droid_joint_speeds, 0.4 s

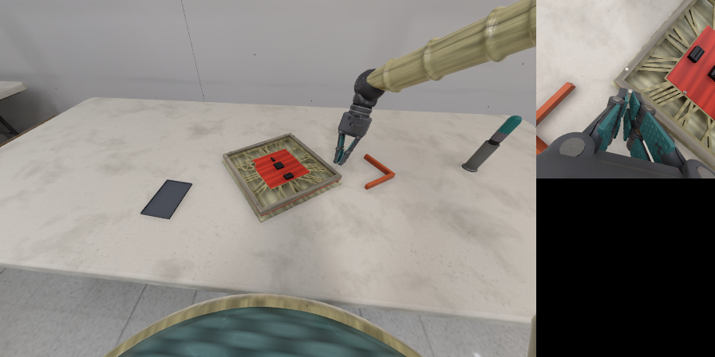R joints 140 24 24 100 -22 -66 53, 690 -181 833, -31 17 -94, 50 87 0, 6. Torso joints 409. Base. Head 6 44. Camera 132 8 1261, 71 8 -70, 11 -99 0

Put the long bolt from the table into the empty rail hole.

[0.00, 0.00, -0.01, 0.03, 0.00, 0.02, 0.00, 1.00, 0.000, 0.000, 0.000, 0.000, 0.00, 0.00]
